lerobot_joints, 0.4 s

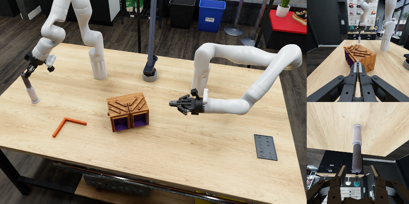R joints -4 10 10 130 62 39 66, 370 -583 224, 13 -63 -77, 98 21 0, 56. L joints -67 73 -59 116 -24 51 129, 402 219 197, 0 -99 -14, -100 0 1, 2. Camera 1250 296 1046, -69 -15 -70, -22 98 1
{"right_j1.pos": -4.1, "right_j2.pos": 9.7, "right_j3.pos": 9.7, "right_j4.pos": 129.9, "right_j5.pos": 61.7, "right_j6.pos": 39.3, "right_j7.pos": 66.2, "right_grip.pos": 65, "left_j1.pos": -66.9, "left_j2.pos": 72.8, "left_j3.pos": -58.7, "left_j4.pos": 115.7, "left_j5.pos": -24.0, "left_j6.pos": 50.7, "left_j7.pos": 129.0, "left_grip.pos": 2}

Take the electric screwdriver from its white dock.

{"right_j1.pos": -7.1, "right_j2.pos": 18.2, "right_j3.pos": 14.4, "right_j4.pos": 131.9, "right_j5.pos": 76.9, "right_j6.pos": 29.5, "right_j7.pos": 52.9, "right_grip.pos": 65, "left_j1.pos": -66.9, "left_j2.pos": 72.8, "left_j3.pos": -58.7, "left_j4.pos": 115.7, "left_j5.pos": -24.0, "left_j6.pos": 50.8, "left_j7.pos": 129.0, "left_grip.pos": 1}
